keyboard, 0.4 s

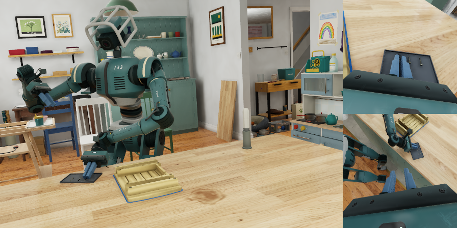R -588 144 1444, 59 77 -26, -23 -15 -96, 24. L -384 429 1206, -21 50 -84, -97 0 25, 6. Base. Camera 447, -1 16 99, 100 8 0

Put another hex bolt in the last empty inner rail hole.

L> d3 r23 s1 i4 x6
